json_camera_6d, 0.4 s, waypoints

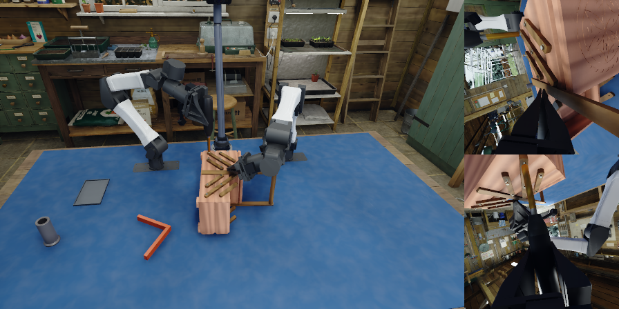R -84 -118 991, 83 53 -20, 48 -48 73, 35. L -7 48 961, -89 29 37, 36 92 14, 3. Camera 744, 2 -83 -55
{"right": {"position": [-0.084, -0.118, 0.991], "rotation": [-0.290, 0.702, 0.650, 0.482, -0.480, 0.733], "gripper": 0.035}, "left": {"position": [-0.007, 0.048, 0.961], "rotation": [0.299, -0.250, 0.921, 0.355, 0.925, 0.136], "gripper": 0.003}}

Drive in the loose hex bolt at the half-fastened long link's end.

{"right": {"position": [-0.084, -0.118, 0.991], "rotation": [-0.290, 0.702, 0.650, 0.483, -0.480, 0.733], "gripper": 0.025}, "left": {"position": [-0.007, 0.048, 0.961], "rotation": [0.300, -0.250, 0.921, 0.356, 0.925, 0.135], "gripper": 0.004}}
